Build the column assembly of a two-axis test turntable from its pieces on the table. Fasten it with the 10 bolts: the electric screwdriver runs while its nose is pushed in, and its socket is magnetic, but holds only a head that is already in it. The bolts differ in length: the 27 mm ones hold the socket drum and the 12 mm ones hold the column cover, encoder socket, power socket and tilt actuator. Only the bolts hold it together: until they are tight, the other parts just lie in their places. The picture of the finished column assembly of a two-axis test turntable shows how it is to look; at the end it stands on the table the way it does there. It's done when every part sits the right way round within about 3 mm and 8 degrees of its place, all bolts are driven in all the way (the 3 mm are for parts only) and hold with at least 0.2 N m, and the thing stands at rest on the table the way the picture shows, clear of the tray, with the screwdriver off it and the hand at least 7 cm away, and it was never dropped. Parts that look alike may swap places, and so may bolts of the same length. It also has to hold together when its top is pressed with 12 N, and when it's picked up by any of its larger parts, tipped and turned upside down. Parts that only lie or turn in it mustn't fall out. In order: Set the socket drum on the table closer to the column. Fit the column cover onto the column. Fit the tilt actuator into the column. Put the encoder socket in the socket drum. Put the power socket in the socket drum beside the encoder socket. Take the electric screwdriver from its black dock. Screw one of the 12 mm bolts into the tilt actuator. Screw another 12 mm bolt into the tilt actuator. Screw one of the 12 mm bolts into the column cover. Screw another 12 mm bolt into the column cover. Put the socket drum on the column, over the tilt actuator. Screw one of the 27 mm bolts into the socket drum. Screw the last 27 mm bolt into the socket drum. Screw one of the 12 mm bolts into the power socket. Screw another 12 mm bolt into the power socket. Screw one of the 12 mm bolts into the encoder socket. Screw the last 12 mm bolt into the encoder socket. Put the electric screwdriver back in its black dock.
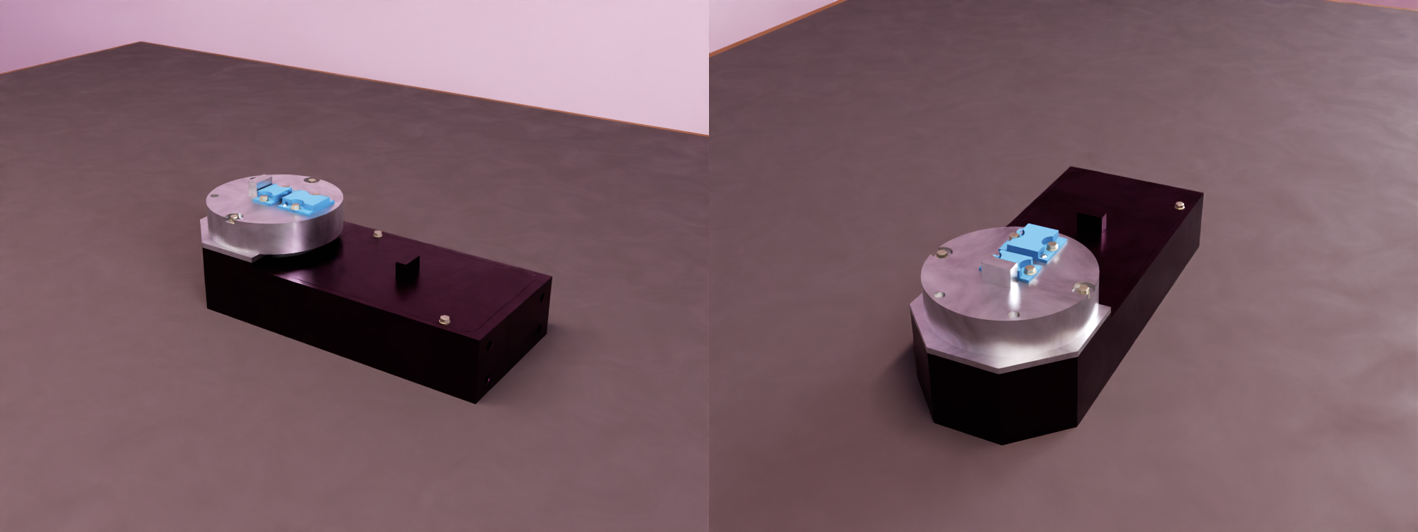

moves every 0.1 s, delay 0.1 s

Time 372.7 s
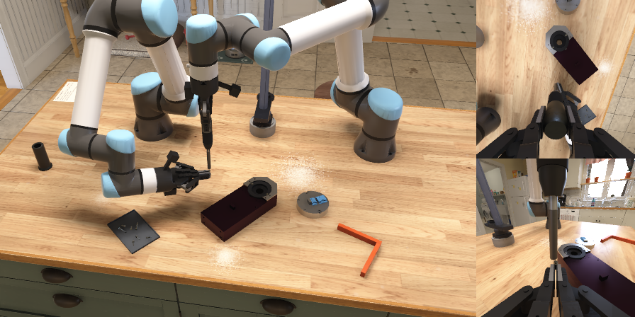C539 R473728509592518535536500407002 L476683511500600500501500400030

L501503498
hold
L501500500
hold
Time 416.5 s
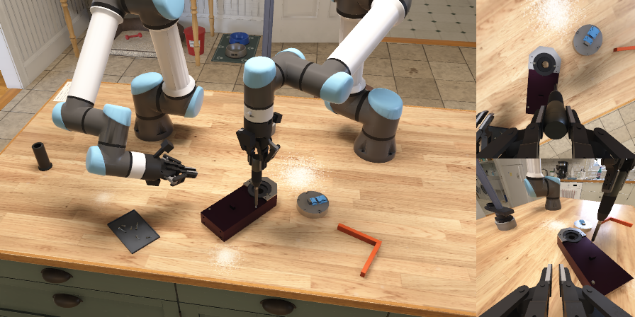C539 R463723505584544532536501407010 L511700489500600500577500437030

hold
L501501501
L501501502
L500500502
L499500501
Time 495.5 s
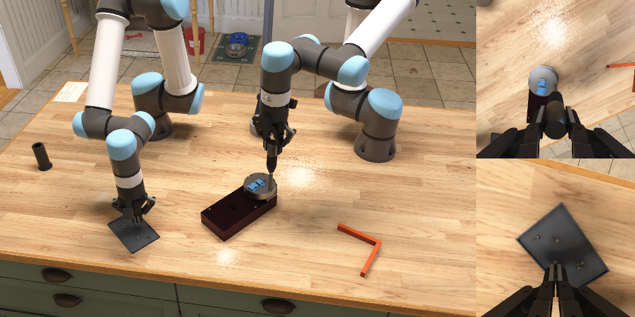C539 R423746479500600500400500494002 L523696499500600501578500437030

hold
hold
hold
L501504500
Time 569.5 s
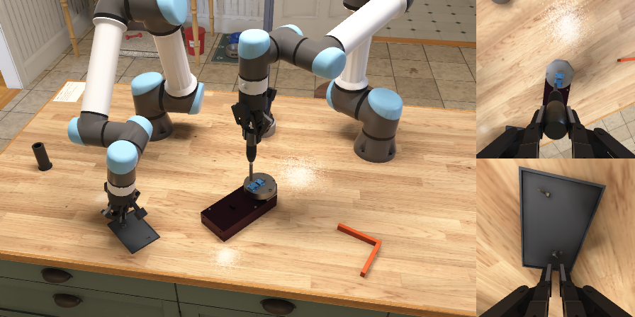C539 R410746482479596518437500423010 L508690505500600500577500436030

hold
hold
hold
hold
R500502500500499500500 L499500500
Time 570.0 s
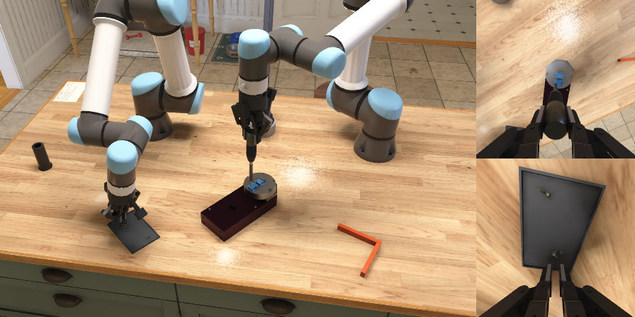C539 R410746482479596518437500423010 L508690505500600500577500436030

R500507500500496500500 L499503500
R499510500500495500500 L500504500
R499508500500496500500 L500503500
R499507500 L500502500
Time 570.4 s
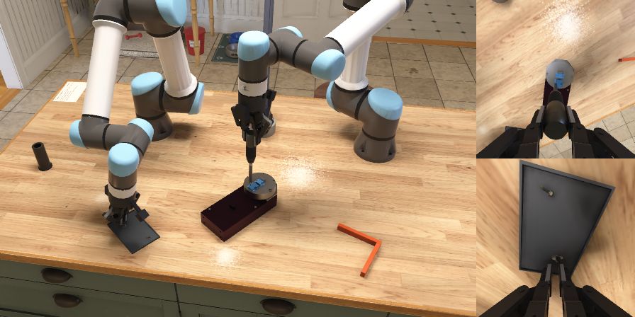C539 R410748482478596517441500419010 L508691505500600500577500436030

R500506500500499500500 L501502500
R500504500
R500502500 L500500499
R500501501500500500490
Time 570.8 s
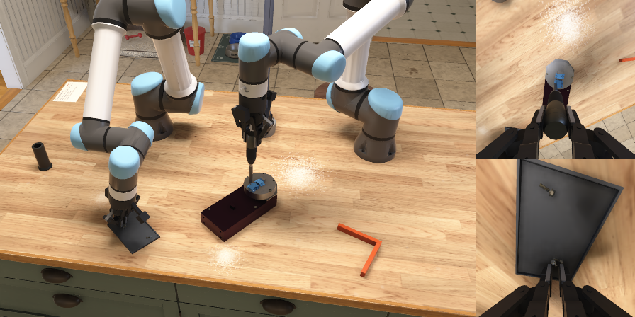C539 R410750482477596516442500418010 L508692505500600500577500436030

L500500501
hold
R500501500 L500500502
L499500501
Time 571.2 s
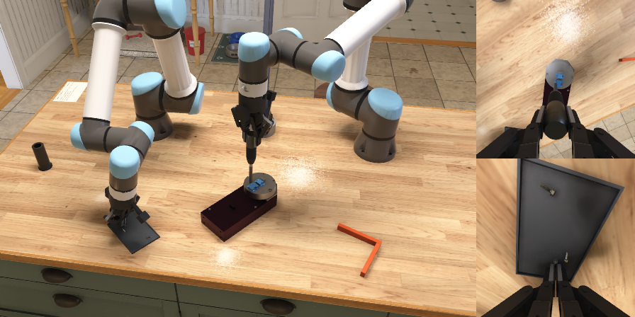C539 R410751482477596516442500418002 L508692505500600499577500436030

L498501500
R500498500 L499500498
R501493500 L501499498
R501489500
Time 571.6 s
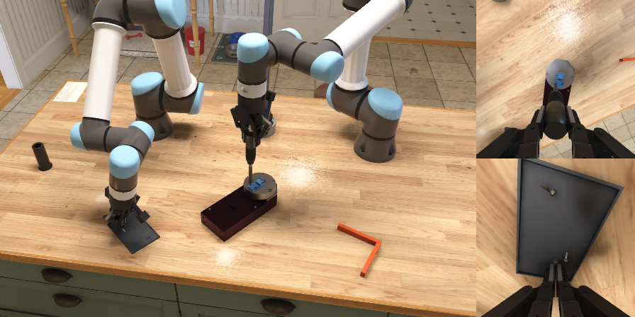C539 R410750482477596517442500418002 L508693505500600500577500436030

R501488500 L501500501
R500492500
R500496499 L499499502499500500500
R500499500 L497498501
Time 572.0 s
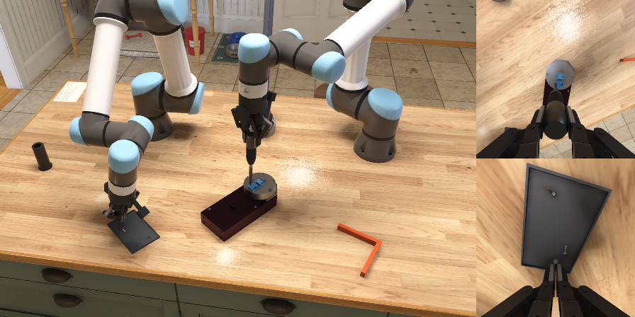C539 R410746482477596516442500418002 L508693505499600500577500436030

L498498499
hold
L501500499
L502501500
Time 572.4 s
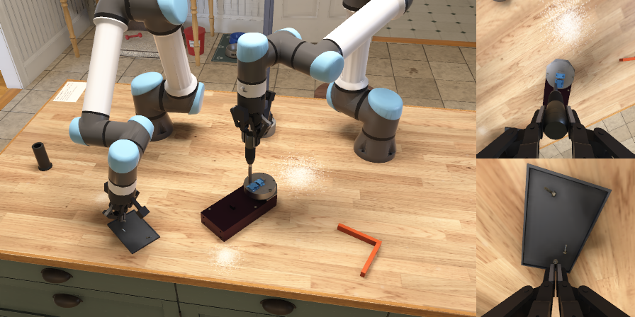C539 R410746482477596516442500418002 L507692505500600500577500436030

L501501500
hold
hold
hold
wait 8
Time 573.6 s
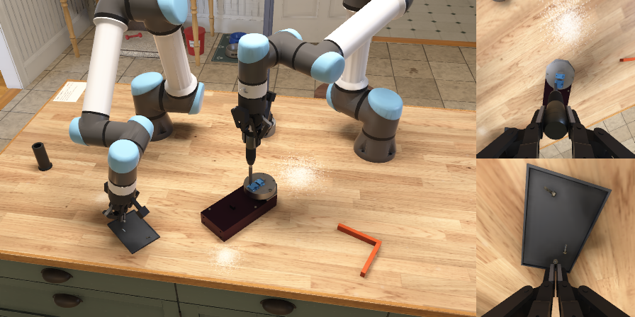C539 R410746482477596516442500418002 L508693505500600500577500436030

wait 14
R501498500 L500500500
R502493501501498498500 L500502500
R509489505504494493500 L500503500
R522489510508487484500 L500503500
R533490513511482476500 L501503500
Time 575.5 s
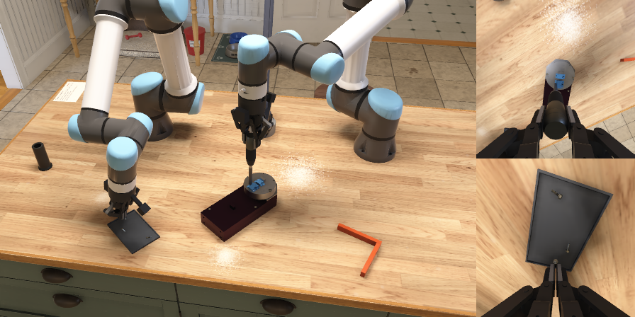C539 R412743483481597518446505416002 L508694505500600500577500436030

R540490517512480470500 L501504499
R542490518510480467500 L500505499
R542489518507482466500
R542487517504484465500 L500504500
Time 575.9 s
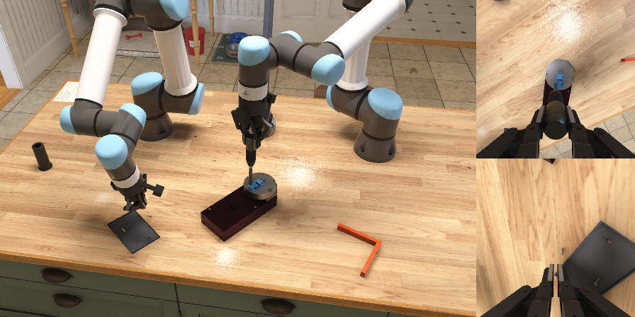C539 R428739490513594532481534408005 L508694505500600500577501436030

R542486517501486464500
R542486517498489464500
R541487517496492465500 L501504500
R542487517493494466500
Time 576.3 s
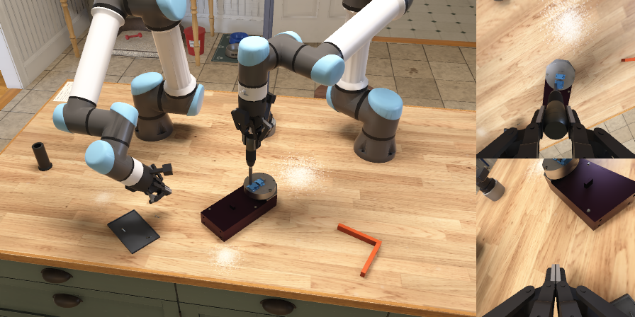C539 R446733497549578540520534408000 L508695505500600500577501436030

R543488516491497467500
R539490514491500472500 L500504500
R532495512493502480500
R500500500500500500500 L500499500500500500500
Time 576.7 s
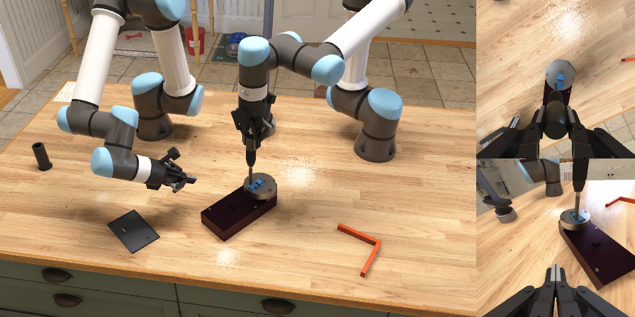C539 R464728504577553535536509407000 L508695505500600500577501436030

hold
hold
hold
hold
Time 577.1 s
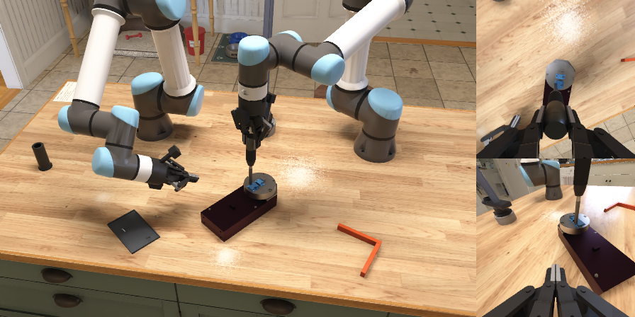C539 R464728504577553535536509407000 L508694505500600500577501436030

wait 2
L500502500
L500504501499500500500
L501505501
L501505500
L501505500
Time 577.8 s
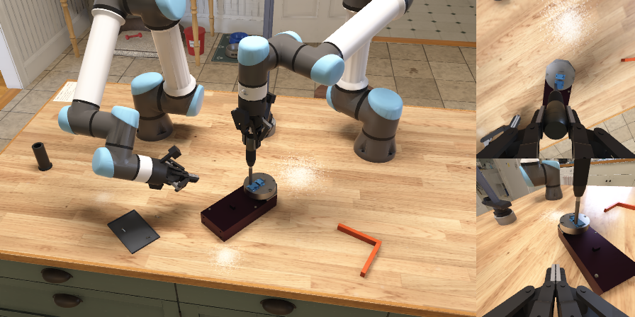C539 R464728504577553535536509407000 L508695505500600500577500436030

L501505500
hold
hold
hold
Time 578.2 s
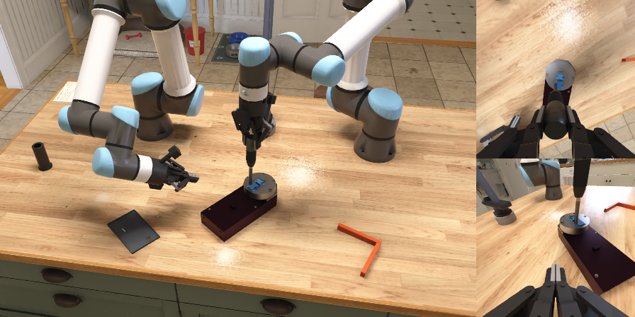C539 R464728504577553535536509407000 L508695505499600500577501436030

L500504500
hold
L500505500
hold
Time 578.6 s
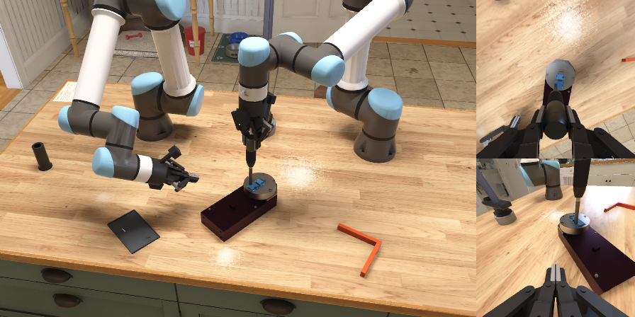C539 R464728504577553535536509407000 L508695505499600500577500436030

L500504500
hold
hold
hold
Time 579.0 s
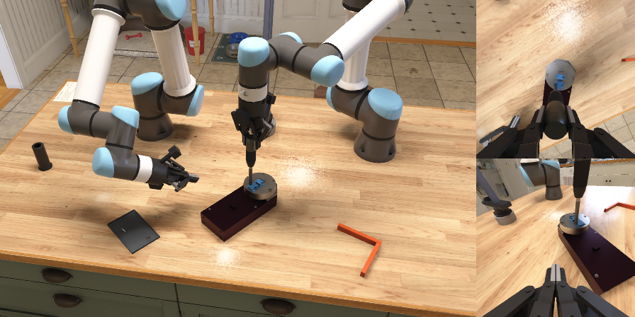C539 R464728504577553535536509407000 L508695505500600500577500436030

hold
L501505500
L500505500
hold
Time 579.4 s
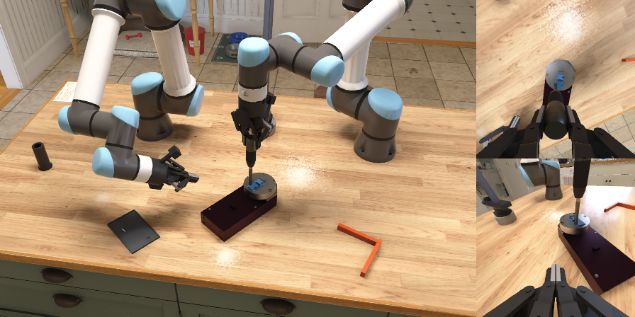C539 R464728504577553535536509407000 L508696505499600500577500436030

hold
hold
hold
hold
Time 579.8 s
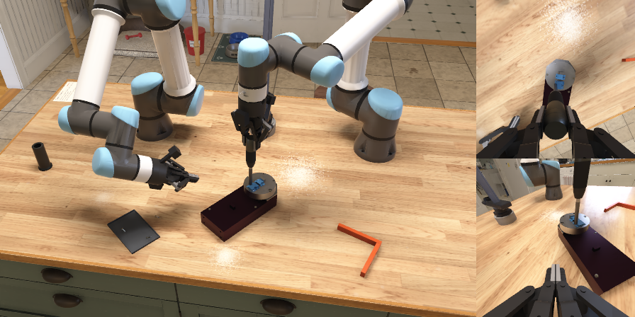C539 R464728504577553535536509407000 L508696505500600500577500436030

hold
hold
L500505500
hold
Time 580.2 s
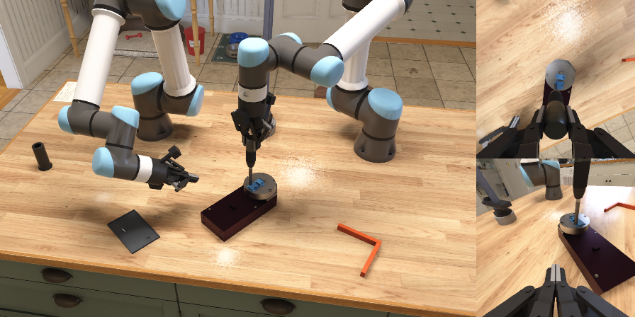C539 R464728504577553535536509407000 L508696505500600500577500436030

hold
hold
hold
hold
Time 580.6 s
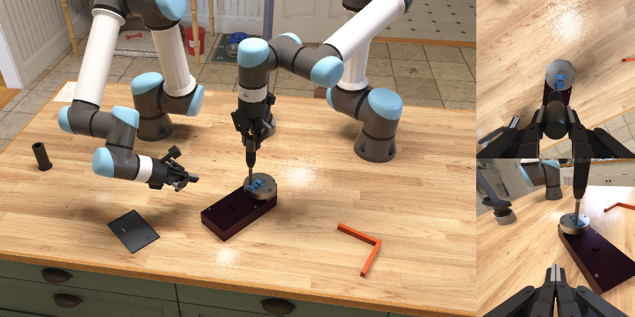C539 R464728504577553535536509407000 L508696505500600500577500436030

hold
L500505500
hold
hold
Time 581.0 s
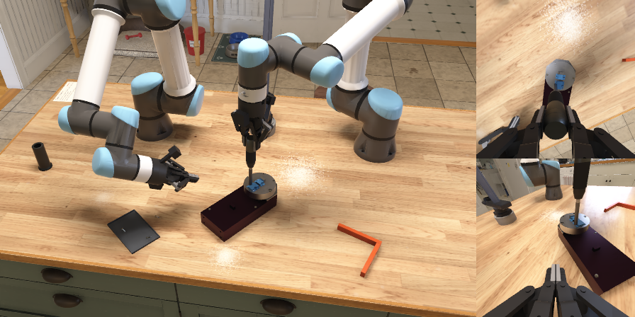C539 R464728504577553535536509407000 L508696505500600500577500436030

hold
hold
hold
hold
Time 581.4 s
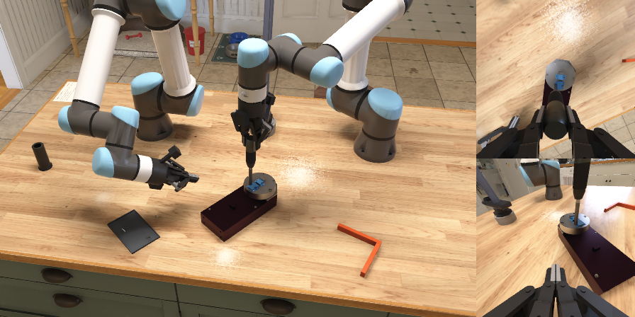C539 R464728504577553535536509407000 L508696505500600500577500437030

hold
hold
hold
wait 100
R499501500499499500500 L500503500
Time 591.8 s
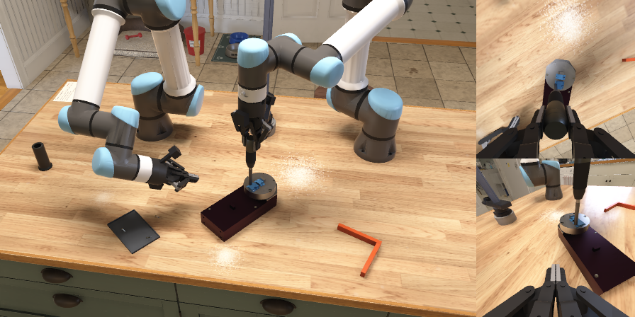C539 R464728504577553535536509407000 L508696505500600500577500436030

R497502498494495500500 L500498500
R494505497486489500514 L499493500
R489508495476479500507 L496488501500503500500
R485511492469471501500 L489481503500509501500
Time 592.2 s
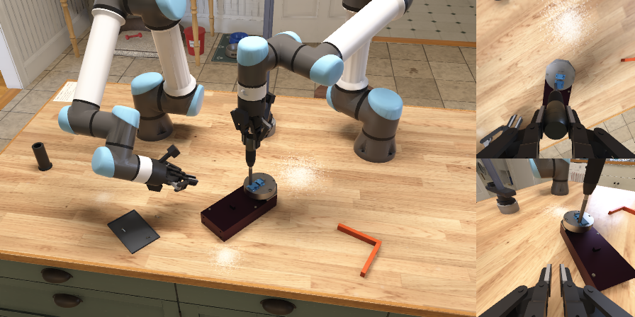C539 R462729503573558536548494412014 L507694505500600500577500436030

R483512490466466502500 L477481505500518500500
R482512490465463502506 L466483507500526500500
R481513489466460502500 L459483509500532500500
R481513488468459504500 L456482510500534500500
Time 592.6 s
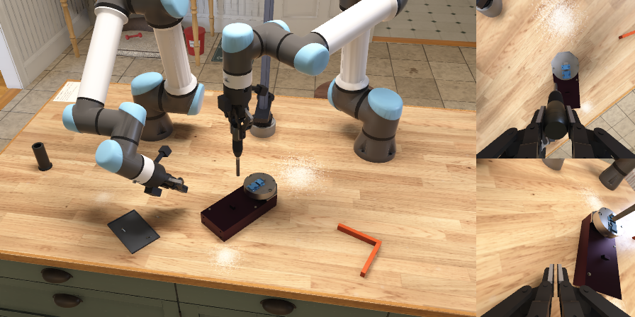C539 R454735499553578535584460462011 L496686508500600500552500415030

R481513488471459505500 L458484510500531500500
R480513488472457506500 L462485510500529501500
R481513488474457508500 L474489507500521501500
R482513487476456510500 L484493504500513501500
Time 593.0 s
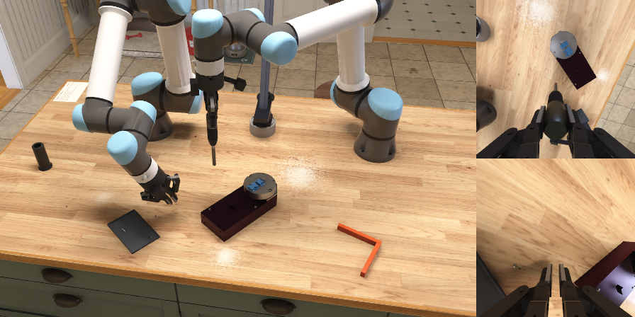C539 R446741494528593523587465536010 L478679512500600499509499400030

R482513488479457511500 L493497502
R483511489482462511500 L498499500500501500500
R487508492487472510500
R491506495492482508500
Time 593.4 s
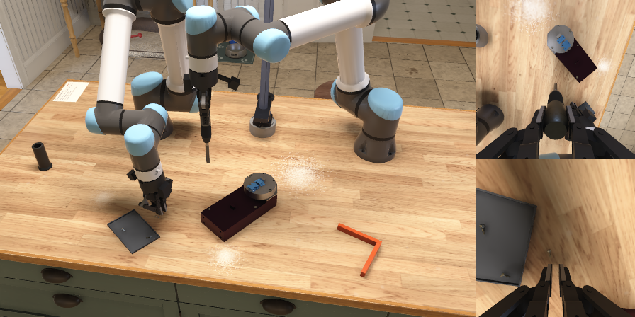C539 R438746488505600505551493586010 L475678513499600499501499400030

R496503498496491504500
hold
hold
hold
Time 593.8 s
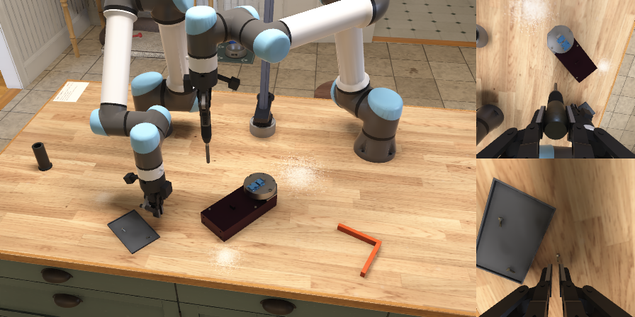C539 R437747488500600500541500591010 L476678513499600499501499400030

L500499501501500500500
hold
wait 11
R500501501
R500505503500499500500
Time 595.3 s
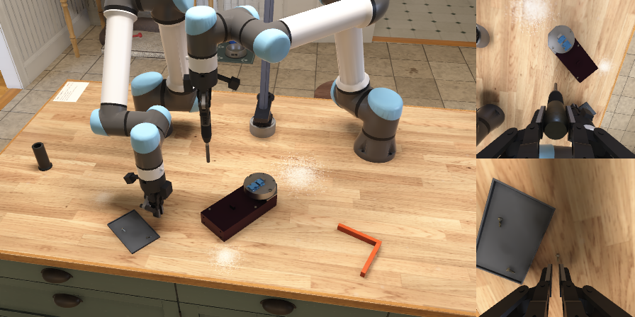C539 R437747488500600500541500591010 L476678513500600500501500400030

R500508503
R499509502
R499508501
R499507501499499500500
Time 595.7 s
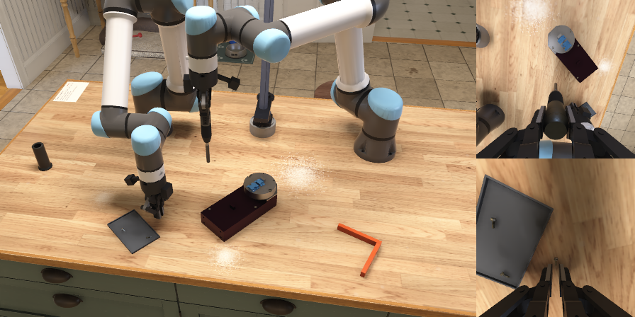C539 R437750489500600500540500592010 L476678513499600500501500400030

R500505500
R500503500500500500500
hold
hold
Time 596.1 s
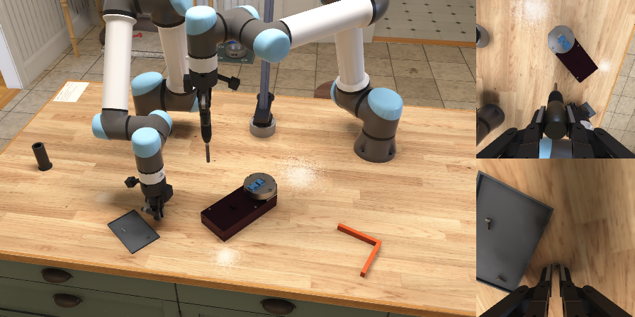C539 R437752489500600500539500592010 L476678513499600500501500400030

R500502500500500500495
R500502500500500500495
R500501500500500500494
hold
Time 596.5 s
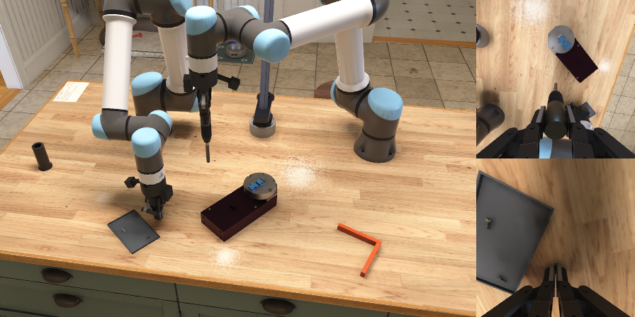C539 R437752489500600500539500592002 L476678513499600500501500400030

R500499501
R500494501
R500489500
R500487500
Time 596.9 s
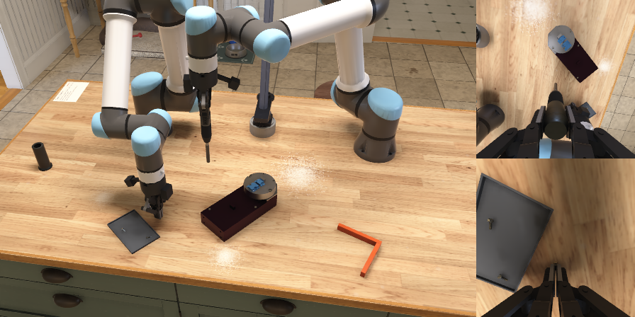C539 R437750489500600500539500592002 L476678513499600500501500400030

R500488501
R500494501
hold
hold
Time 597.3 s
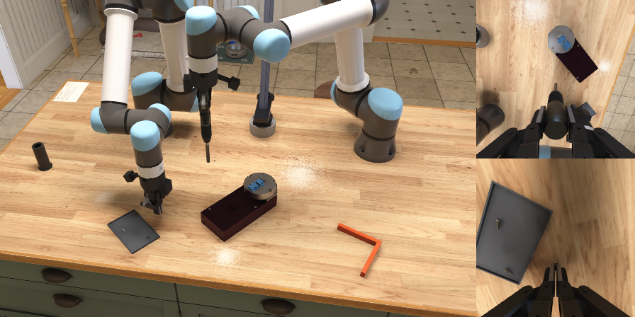C539 R437747489500600500539500592002 L476678513500600500501500400030

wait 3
R501497500501502499500 L500502499
R503492502503504498500 L501505499
R508490505509512494500 L501507499
R513491508516522489500 L500508499
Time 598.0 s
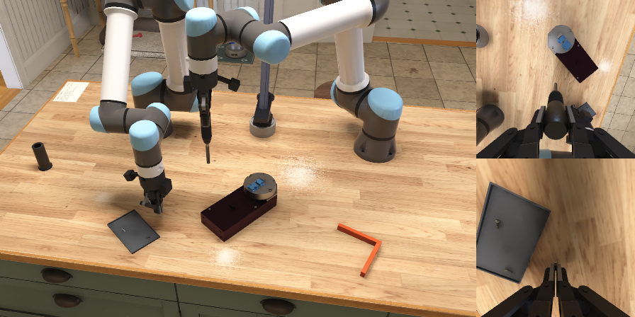C539 R437745490502600502542498591002 L476679513500600500501500400030

R516493510521528487500 L500506499
R519492511525531487500
R519491511527531489500
R519490511529532490500
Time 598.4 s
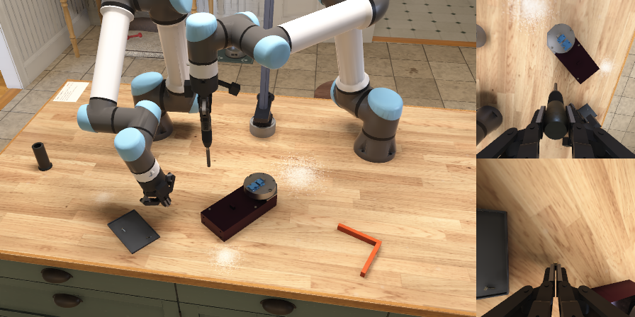C539 R444741494523594525570467563002 L476682512500600500501500400030

R519490511530532491500
R519490511530531492500
R518491511532531494500
R518491510534530495500
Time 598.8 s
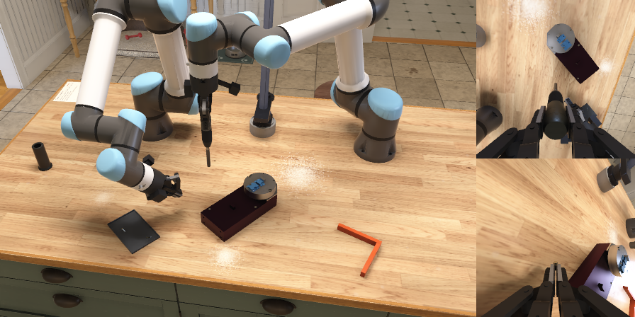C539 R452737499550574544582442504002 L476682512499600500501500400030

R518491510536529496500
R518491510536528496500
R518491510537527497500
R518491510538526497500
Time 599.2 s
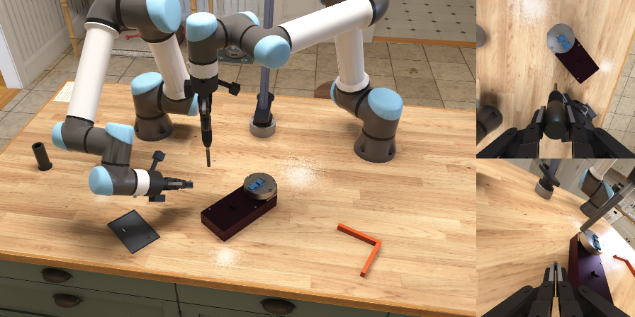C539 R460733503574547548567454442002 L476682512499600500501500400030

R518491509535522497500
R519492510531518498500
R518495509521512499500
R514498507509506499500
